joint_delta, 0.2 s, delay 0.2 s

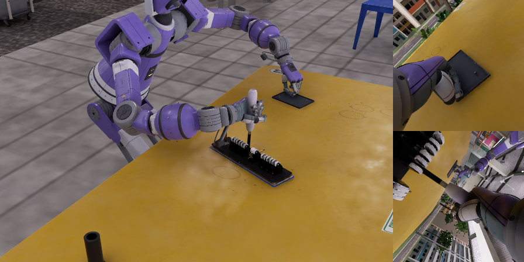R joints 77 44 -30 79 -51 57 20, 661 -175 164, 87 50 -8, -50 87 -4, 0, tips 35 64 102, 20 40 65, 5 39 65, -10 38 58. L joints 82 76 -61 106 76 -44 3, 521 323 -2, 0 0 -100, -90 43 0, 0, tips 17 -41 105, 19 -54 107, 6 -45 62, -10 -43 56. Torso joints 297. Base. Camera 1275 -1522 905, -49 73 -48, 84 54 -3

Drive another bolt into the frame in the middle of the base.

R494502503508501496496500t500501500i501506492m501508494r499507495 L500499500499500500499500t501497499i500503499m500500501r500500500 B500500500
